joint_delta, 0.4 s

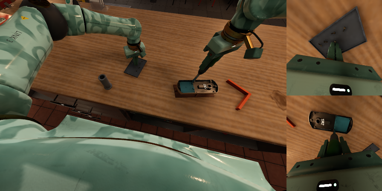R joints 128 38 -118 106 132 -88 50, 501 -183 181, 0 0 -100, -59 81 0, 35. L joints 100 23 -114 72 119 -78 103, 593 162 15, 0 0 -100, -55 84 0, 2. Torso joints 240. Base. Camera 167 13 491, 40 9 -91, 23 -97 0

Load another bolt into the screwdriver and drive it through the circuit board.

R498495501493503498498490 L500500500500500500500499 B500500500
